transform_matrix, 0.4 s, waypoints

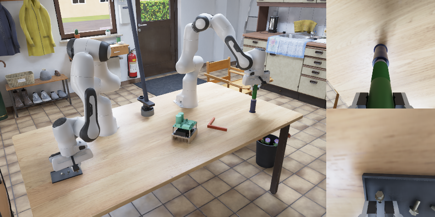R 370 -655 21, 2 11 -99, -13 -99 -11, 10. L 452 647 188, 0 0 -100, -34 -94 0, 30. Camera 1548 -870 845, -76 50 -41, 56 83 -3
right matrix: 0.991 -0.131 0.017 0.370 -0.132 -0.986 0.106 -0.655 0.003 -0.108 -0.994 0.021; gripper: 0.010
left matrix: 0.941 -0.339 0.001 0.452 -0.339 -0.941 -0.001 0.647 0.001 0.001 -1.000 0.188; gripper: 0.030

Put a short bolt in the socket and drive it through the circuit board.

right matrix: 0.991 -0.131 0.014 0.371 -0.131 -0.988 0.078 -0.655 0.003 -0.079 -0.997 0.018
left matrix: 0.941 -0.338 0.003 0.452 -0.338 -0.941 0.003 0.647 0.002 -0.004 -1.000 0.186; gripper: 0.000
